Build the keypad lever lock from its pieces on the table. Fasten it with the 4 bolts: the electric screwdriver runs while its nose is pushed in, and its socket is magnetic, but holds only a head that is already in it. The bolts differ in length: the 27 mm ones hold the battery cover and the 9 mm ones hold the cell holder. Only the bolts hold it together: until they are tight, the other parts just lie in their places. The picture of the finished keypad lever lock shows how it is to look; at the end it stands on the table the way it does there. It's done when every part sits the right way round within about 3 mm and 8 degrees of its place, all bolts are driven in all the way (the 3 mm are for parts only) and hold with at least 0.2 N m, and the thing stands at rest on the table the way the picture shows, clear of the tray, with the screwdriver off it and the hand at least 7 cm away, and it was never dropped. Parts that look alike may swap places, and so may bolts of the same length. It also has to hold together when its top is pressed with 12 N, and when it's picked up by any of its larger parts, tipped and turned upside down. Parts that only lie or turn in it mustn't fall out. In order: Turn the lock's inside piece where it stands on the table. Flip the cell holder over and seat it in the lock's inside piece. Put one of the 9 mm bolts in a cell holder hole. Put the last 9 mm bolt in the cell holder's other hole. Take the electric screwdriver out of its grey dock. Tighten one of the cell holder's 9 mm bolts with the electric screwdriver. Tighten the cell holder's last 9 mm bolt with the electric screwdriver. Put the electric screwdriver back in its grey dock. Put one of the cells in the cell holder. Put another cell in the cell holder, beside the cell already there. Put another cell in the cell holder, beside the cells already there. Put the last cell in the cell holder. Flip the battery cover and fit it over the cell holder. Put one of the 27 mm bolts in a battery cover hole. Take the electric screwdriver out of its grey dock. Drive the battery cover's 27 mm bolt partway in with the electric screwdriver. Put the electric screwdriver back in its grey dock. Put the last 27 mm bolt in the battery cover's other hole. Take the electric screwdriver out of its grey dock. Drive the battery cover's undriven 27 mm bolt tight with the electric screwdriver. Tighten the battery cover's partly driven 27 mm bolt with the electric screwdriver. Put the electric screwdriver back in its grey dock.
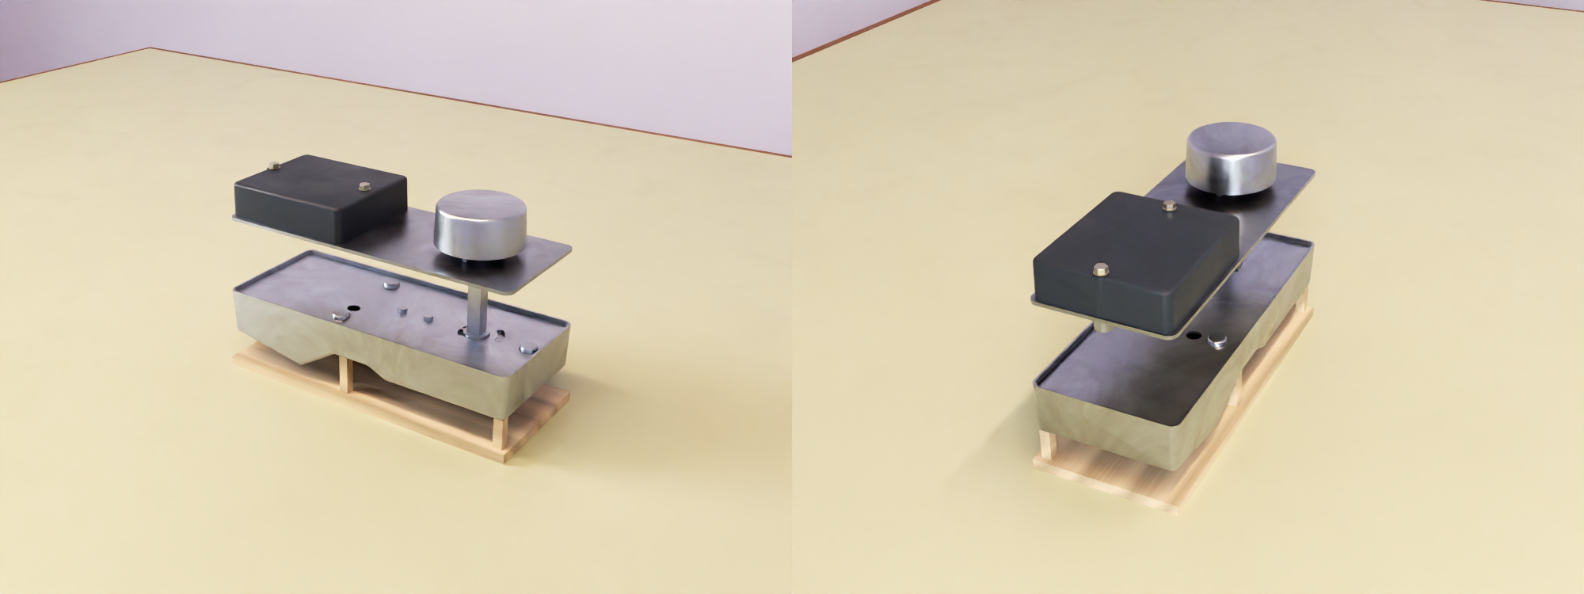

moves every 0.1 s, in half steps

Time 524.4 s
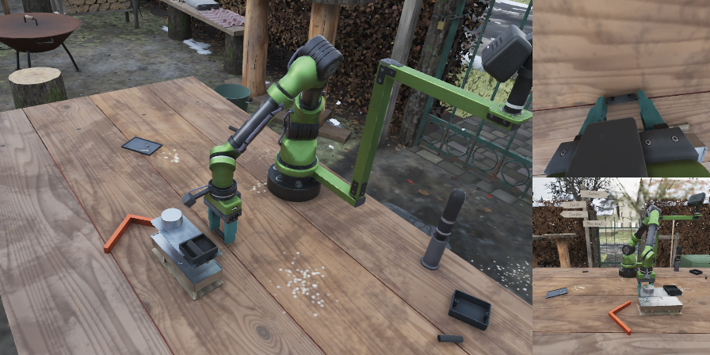C534 R485685454501600500566499424056e535571471

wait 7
R500496500500500500503
R500490500
R500486500500500500506e495488518
R500486500
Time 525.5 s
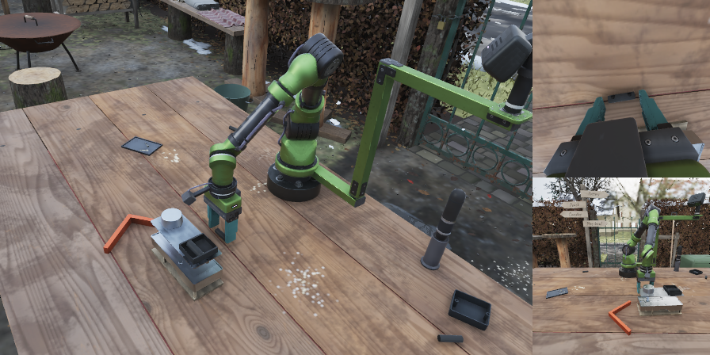C534 R485683454501600500566499424062e535569473

R500490500
hold
hold
hold
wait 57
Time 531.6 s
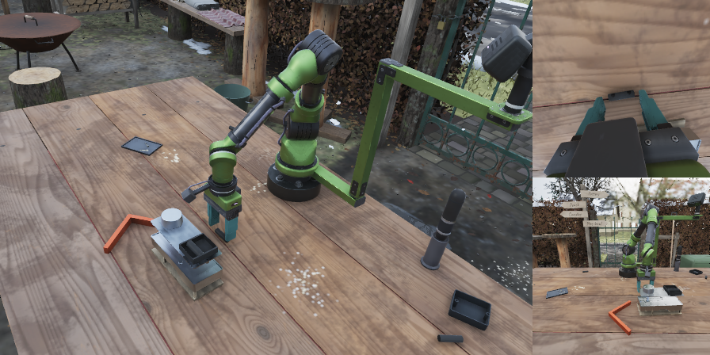C534 R485682454501600500565499424062e535569475

R500490500500496500500e494490514
R500480500500490500500
R500482500500478500500e486482531
R500490500500468500500e475484532
